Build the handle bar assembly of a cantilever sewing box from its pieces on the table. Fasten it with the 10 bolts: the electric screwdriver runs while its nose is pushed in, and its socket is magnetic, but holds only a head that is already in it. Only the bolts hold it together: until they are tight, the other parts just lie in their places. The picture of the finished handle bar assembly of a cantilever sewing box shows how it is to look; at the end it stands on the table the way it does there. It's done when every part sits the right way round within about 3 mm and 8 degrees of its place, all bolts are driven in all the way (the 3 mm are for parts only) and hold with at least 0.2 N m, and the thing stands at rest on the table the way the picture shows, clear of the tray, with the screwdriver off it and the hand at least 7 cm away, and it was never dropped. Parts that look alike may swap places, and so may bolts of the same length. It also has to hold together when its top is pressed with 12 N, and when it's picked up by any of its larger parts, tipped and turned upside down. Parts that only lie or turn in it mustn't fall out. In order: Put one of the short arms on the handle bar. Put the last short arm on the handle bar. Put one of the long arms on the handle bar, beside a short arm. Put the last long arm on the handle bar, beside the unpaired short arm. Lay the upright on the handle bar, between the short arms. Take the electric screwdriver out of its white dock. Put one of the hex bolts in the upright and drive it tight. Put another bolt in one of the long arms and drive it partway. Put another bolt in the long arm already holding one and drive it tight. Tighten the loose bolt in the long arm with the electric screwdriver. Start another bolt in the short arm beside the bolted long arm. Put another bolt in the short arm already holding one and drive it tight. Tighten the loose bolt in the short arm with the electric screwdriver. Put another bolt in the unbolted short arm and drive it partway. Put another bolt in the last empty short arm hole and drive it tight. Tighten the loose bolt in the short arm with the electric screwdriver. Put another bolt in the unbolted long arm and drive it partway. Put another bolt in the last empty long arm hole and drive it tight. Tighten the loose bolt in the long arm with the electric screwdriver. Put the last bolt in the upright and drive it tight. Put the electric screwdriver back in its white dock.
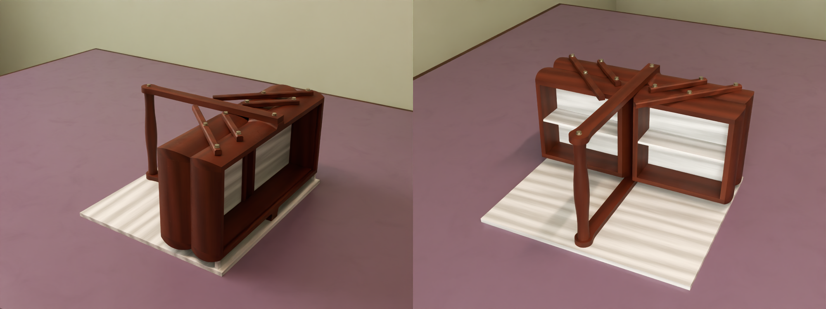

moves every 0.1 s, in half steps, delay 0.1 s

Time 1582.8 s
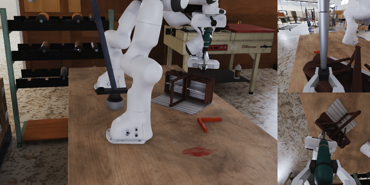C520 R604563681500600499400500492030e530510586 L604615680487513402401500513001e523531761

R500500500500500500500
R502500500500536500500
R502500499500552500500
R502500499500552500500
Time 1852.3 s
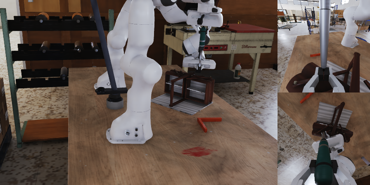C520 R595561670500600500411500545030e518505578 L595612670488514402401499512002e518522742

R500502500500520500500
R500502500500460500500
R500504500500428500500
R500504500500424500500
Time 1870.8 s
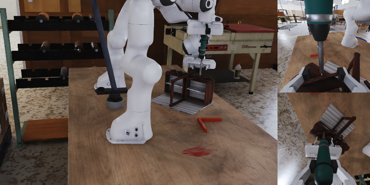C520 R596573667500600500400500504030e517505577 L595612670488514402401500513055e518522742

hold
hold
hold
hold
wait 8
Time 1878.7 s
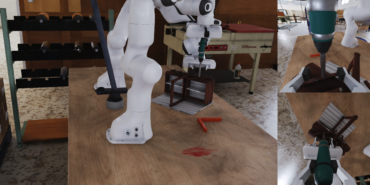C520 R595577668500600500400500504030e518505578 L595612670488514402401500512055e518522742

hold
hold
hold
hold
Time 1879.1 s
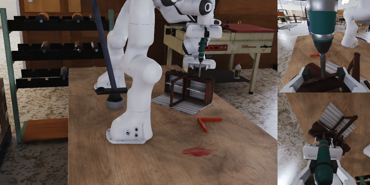C520 R595577668500600500400500504030e518505578 L595612670488514402401500512055e518522742

hold
hold
hold
hold
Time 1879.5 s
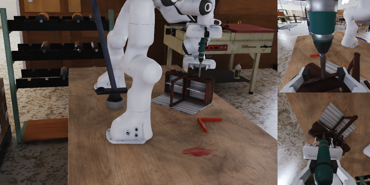C520 R595577668500600500400500504030e518505578 L595612670488514402401500512055e518522742

hold
hold
hold
hold
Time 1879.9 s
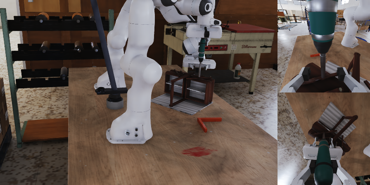C520 R595577668500600500400500504030e518505578 L595612670488514402401500512055e518522742

hold
hold
hold
hold
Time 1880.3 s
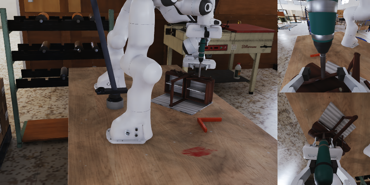C520 R595577668500600500400500504030e518505578 L595612670488514402401500512055e518522742

hold
hold
hold
hold
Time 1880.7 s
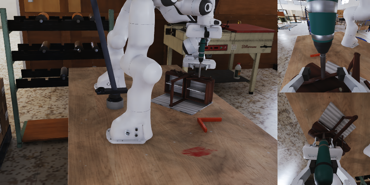C520 R595577668500600500400500504030e518505578 L595612670488514402401500512055e518522742

hold
hold
hold
L500500502
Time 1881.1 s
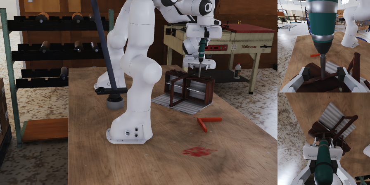C520 R595577668500600500400500504030e518505578 L595612670488514402401500512055e518522742

L501498511
R500508500 L502494523
L507488547
R499510498 L508484568
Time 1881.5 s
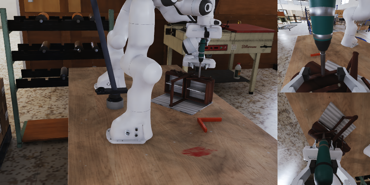C520 R595577668500600500400500504030e518505578 L595611673488514402401500512055e517521742

L504496590505500505500
L499510603512500509500
L495526608521496516500
R500508500 L493532608528494521500
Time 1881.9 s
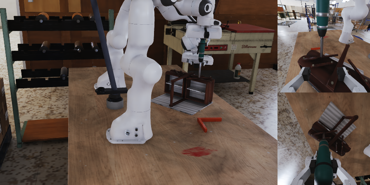C520 R595578668500600500400500504030e518505578 L596611693488520403401494511055e515520747

L492534605533492525500
L494534606535490525500
R500508500 L492536605537488526500
L491536609537488526500
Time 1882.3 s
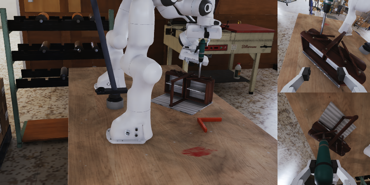C520 R595578668500600500400500504030e518505578 L594618715489539409403475501055e512518750

L491536609537486524500
R500508500 L491536609537482524461
L492534607538480522500
R500510498 L493532608538480522500
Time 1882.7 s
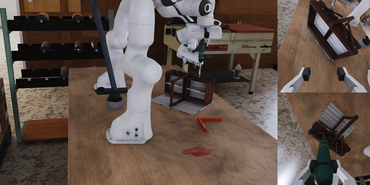C520 R595578668500600500400500503030e518505578 L592626738490560421410460481055e510517752

L494534606538480520500
L494536606537478518500
R500508500 L494536606537476516500
L495534608537474516500
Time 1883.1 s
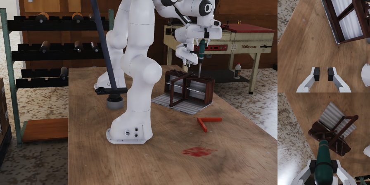C520 R595578668500600500400500504030e518505578 L591633761492577437422456456016e510518754

L495532608538472514500
R500510498 L493532610536472511500
L493532610537470509500
L495534610537470509500
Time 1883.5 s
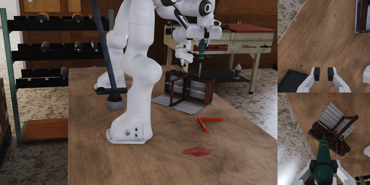C520 R595578668500600500400500504030e518505578 L590639784495590457437464431016e511519756

R500510500 L495536610535470507500
L493538610534470504500
L491536609534468503500
L491534609535470501500
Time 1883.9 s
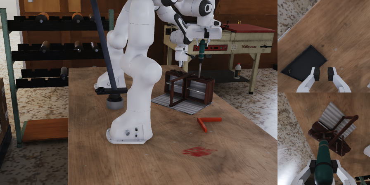C520 R595578668500600500400500504030e518505578 L588647807497598479457480412016e516523758

L493534610529474499500
R500512498 L494534606523480500500e537544518
L496538588515488500500e538548514
L499540562509494498500
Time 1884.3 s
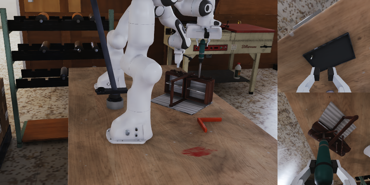C520 R595578668500600500400500504030e518505578 L586653830499600497474497404016e522531761

L500538533
L501530513
L504518501
hold
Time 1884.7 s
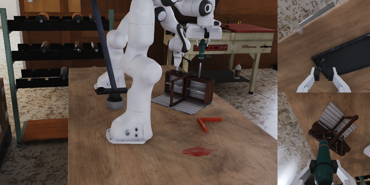C520 R595578668500600500400500504030e518505578 L586660836499600499475499403016e527538764

hold
hold
hold
hold
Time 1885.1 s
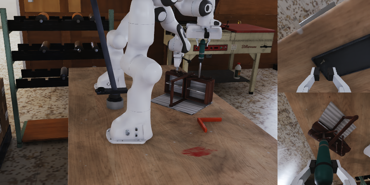C520 R595578668500600500400500504030e518505578 L586661836500600500475500403016e527538764

hold
hold
hold
hold
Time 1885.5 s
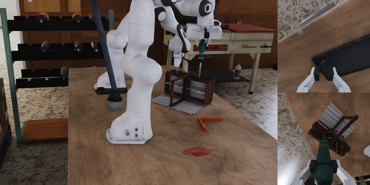C520 R595578668500600500400500504030e518505578 L586661836500600500475500403016e527538764

hold
hold
hold
hold
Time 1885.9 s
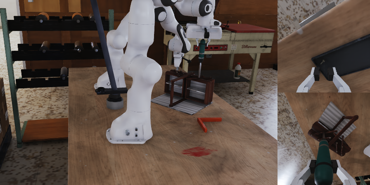C520 R595578668500600500400500504030e518505578 L586661836500600500475500403016e527538764

hold
hold
hold
hold
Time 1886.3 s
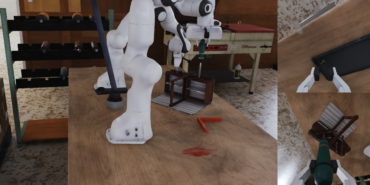C520 R595578668500600500400500504030e518505578 L586661836500600500475500403016e527538764

hold
hold
hold
hold
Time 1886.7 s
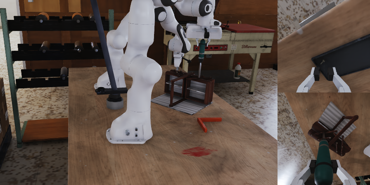C520 R595578668500600500400500504030e518505578 L586661836500600500475500403016e527538764

hold
hold
hold
hold
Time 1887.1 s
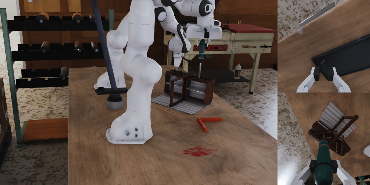C520 R595578668500600500400500504030e518505578 L586661836500600500475500403016e527538764

hold
hold
hold
hold
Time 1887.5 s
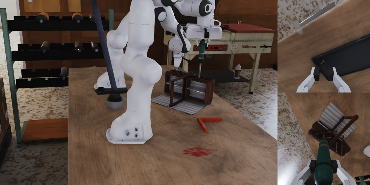C520 R595578668500600500400500504030e518505578 L586661836500600500475500403016e527538764

hold
hold
hold
hold
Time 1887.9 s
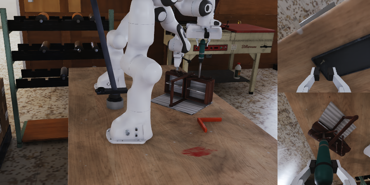C520 R595578668500600500400500504030e518505578 L586661836500600500475500403016e527538764

hold
hold
hold
hold
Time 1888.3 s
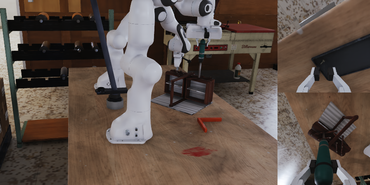C520 R595578668500600500400500504030e518505578 L586661836500600500475500403016e527538764

hold
hold
hold
hold
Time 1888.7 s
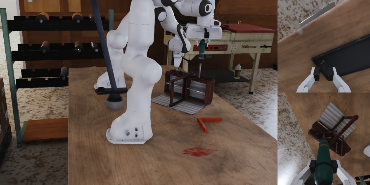C520 R595578668500600500400500504030e518505578 L586661836500600500475500403016e527538764

hold
hold
hold
hold
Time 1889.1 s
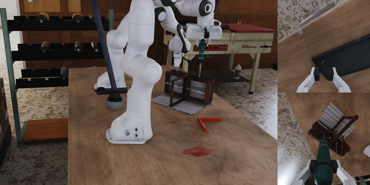C520 R595578668500600500400500504030e518505578 L586661836500600500475500403016e527538764

hold
hold
hold
hold
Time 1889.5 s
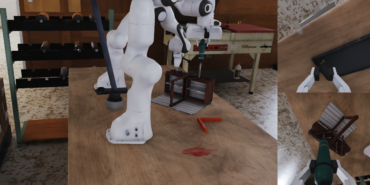C520 R595578668500600500400500504030e518505578 L586661836500600500475500403016e527538764

hold
hold
hold
hold
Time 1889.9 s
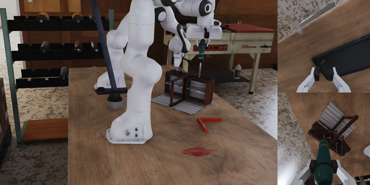C520 R595578668500600500400500504030e518505578 L586661836500600500475500403016e527538764

hold
hold
hold
hold
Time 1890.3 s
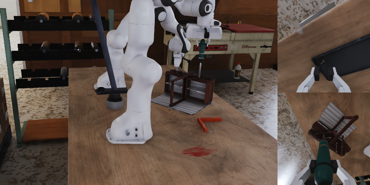C520 R595578668500600500400500504030e518505578 L586661836500600500475500403016e527538764

hold
hold
hold
hold
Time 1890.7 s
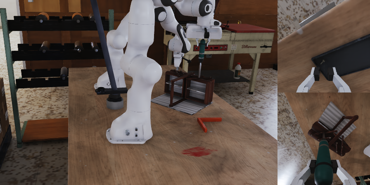C520 R595578668500600500400500504030e518505578 L586661836500600500475500403016e527538764

hold
hold
hold
hold
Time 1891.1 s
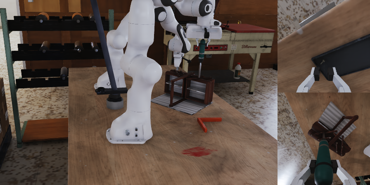C520 R595578668500600500400500504030e518505578 L586661836500600500475500403016e527538764

hold
hold
hold
hold
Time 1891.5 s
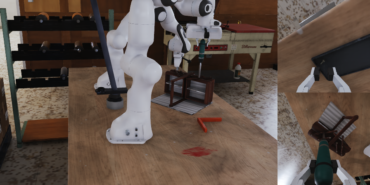C520 R595578668500600500400500504030e518505578 L586661836500600500475500403016e527538764

hold
hold
hold
hold
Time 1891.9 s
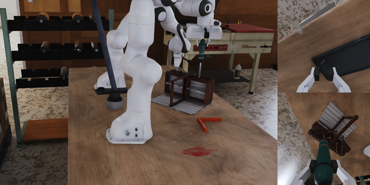C520 R595578668500600500400500504030e518505578 L586661836500600500475500403016e527538764

hold
hold
hold
hold
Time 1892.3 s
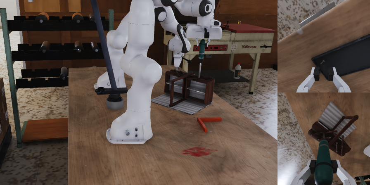C520 R595578668500600500400500504030e518505578 L586661836500600500475500403016e527538764

hold
hold
hold
hold
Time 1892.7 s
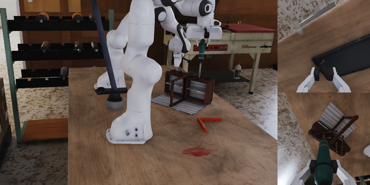C520 R595578668500600500400500504030e518505578 L586661836500600500475500403016e527538764

hold
hold
hold
hold
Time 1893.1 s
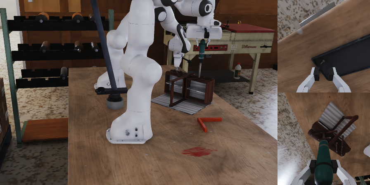C520 R595578668500600500400500504030e518505578 L586661836500600500475500403016e527538764

hold
hold
hold
hold
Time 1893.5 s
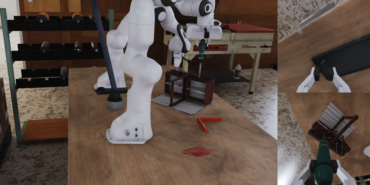C520 R595578668500600500400500504030e518505578 L586661836500600500475500403016e527538764

hold
hold
hold
hold
